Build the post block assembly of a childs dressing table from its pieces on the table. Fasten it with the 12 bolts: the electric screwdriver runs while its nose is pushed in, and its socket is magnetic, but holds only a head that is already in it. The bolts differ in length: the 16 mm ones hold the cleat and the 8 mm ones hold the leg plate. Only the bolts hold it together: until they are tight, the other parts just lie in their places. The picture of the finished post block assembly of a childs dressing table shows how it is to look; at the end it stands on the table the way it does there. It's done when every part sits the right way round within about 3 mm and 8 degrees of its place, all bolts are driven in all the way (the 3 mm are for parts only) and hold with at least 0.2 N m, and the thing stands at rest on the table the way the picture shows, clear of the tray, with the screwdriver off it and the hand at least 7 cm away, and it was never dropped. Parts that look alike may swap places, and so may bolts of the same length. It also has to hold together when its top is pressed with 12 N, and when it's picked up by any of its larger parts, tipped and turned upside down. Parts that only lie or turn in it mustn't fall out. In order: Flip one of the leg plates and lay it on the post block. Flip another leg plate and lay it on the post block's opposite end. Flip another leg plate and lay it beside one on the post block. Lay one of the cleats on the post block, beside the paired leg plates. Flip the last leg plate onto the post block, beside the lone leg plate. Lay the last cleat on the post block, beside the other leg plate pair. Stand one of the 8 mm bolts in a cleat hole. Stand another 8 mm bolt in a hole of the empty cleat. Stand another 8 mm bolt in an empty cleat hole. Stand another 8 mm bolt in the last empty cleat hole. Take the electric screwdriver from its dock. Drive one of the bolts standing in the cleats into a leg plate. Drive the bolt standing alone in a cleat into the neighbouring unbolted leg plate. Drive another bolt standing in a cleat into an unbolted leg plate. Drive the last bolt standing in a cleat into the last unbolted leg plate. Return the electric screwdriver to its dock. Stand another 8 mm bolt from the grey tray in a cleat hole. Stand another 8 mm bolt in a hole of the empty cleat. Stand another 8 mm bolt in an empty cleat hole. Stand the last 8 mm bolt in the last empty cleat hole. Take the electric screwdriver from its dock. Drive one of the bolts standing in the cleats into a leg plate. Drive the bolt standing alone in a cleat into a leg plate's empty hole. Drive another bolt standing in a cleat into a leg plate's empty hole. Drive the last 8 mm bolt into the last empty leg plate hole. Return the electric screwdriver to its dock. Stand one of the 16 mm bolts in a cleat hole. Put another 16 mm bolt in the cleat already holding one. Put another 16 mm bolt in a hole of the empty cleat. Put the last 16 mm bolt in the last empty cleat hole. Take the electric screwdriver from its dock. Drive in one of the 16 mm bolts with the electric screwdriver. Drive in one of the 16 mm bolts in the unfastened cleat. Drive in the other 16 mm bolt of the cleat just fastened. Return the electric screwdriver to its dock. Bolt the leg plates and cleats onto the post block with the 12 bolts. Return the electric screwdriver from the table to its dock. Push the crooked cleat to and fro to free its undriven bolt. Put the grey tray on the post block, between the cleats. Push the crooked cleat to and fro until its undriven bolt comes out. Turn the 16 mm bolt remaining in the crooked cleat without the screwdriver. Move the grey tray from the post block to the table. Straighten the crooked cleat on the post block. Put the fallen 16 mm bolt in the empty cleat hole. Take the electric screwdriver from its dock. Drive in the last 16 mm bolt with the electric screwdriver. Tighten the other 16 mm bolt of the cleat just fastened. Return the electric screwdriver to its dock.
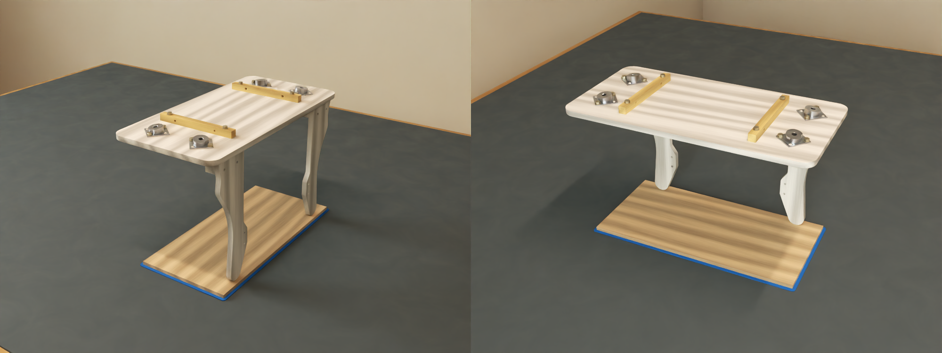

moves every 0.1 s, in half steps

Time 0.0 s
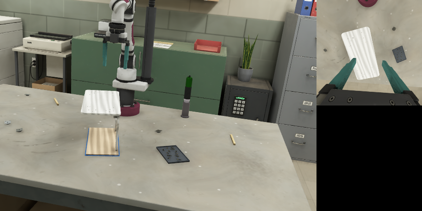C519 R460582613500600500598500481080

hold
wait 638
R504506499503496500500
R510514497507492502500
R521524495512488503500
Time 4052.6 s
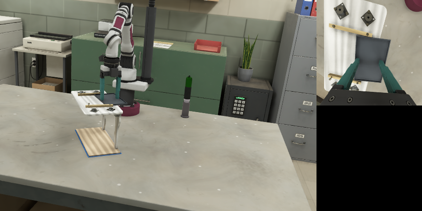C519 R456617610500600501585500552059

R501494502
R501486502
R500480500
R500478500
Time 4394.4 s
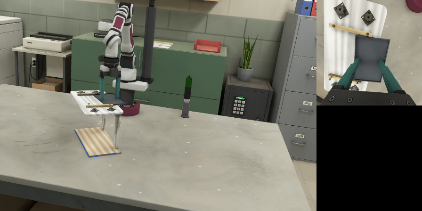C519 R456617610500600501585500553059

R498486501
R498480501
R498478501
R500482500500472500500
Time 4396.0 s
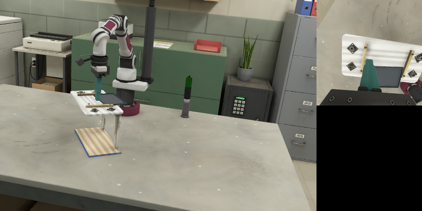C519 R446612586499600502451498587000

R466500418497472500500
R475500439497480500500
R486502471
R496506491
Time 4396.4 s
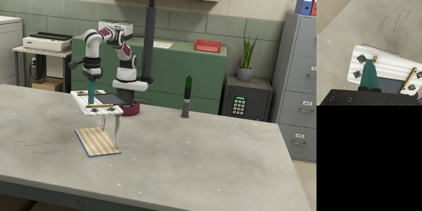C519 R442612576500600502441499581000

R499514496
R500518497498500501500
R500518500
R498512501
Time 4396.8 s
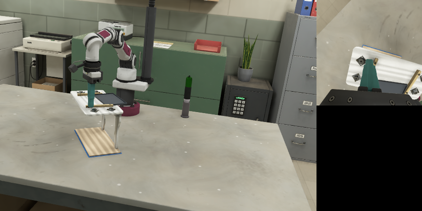C519 R442616576499600501441499581000

R500508500
hold
R500504500
R500502500
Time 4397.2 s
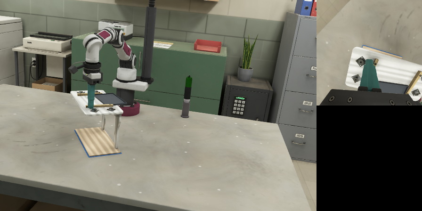C519 R442617576499600501441499581000

hold
hold
hold
hold
hold
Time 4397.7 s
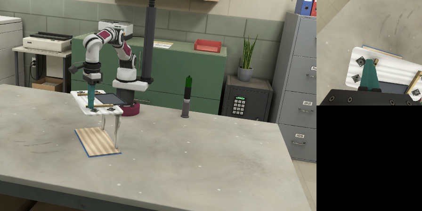C519 R442617576499600501441499581000

R500500500500500500528
hold
R498500501
hold
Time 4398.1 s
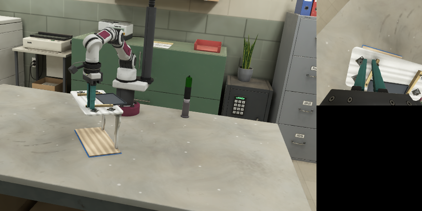C519 R442617576499600501442499581014

hold
hold
hold
hold
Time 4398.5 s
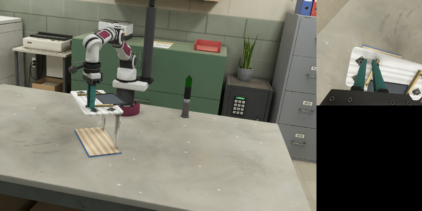C519 R442617576499600501442499582015

hold
hold
hold
hold
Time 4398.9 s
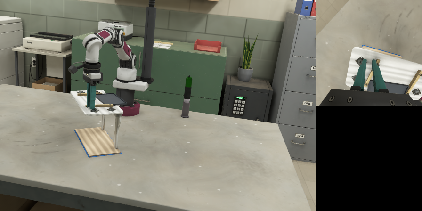C519 R442617576499600501442499582016

hold
hold
hold
hold
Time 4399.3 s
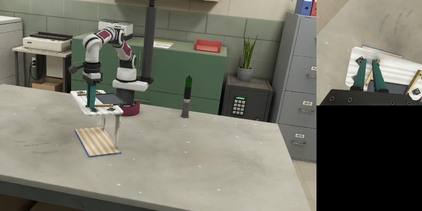C519 R442617576499600501442499582017

hold
hold
hold
hold
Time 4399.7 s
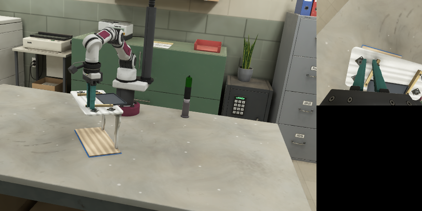C519 R442617576499600501442499582017

hold
hold
hold
hold
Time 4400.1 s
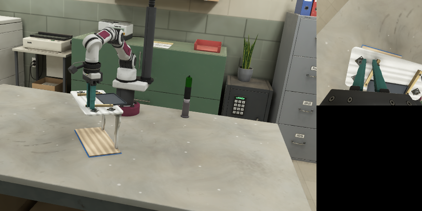C519 R442617576499600501442499582018

hold
hold
hold
hold
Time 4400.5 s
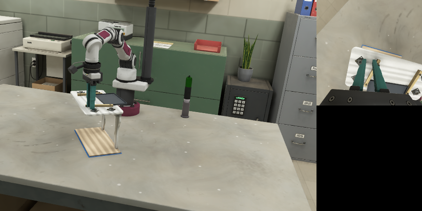C519 R442617576499600501442499582018

hold
hold
hold
hold
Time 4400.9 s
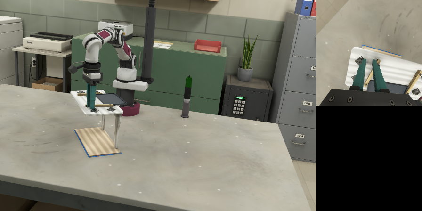C519 R442617576499600501442499582018

hold
hold
hold
hold
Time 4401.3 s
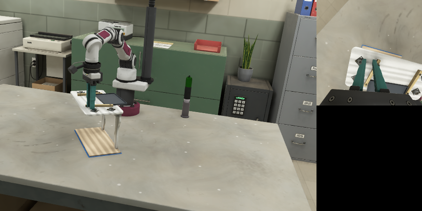C519 R442617576500600501442499582018

hold
hold
hold
hold
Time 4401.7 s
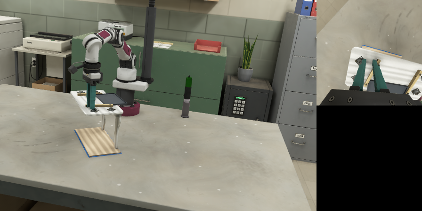C519 R442617576500600501442499582018

hold
hold
hold
hold
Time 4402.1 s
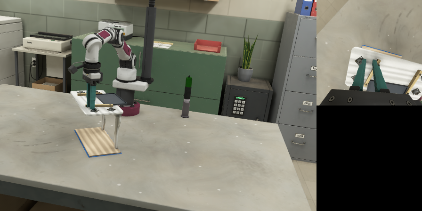C519 R442617576500600501442499582018

hold
hold
hold
hold
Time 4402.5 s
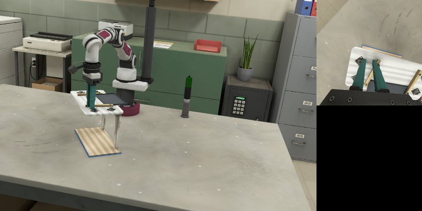C519 R442617576500600501442499582019

hold
hold
hold
hold
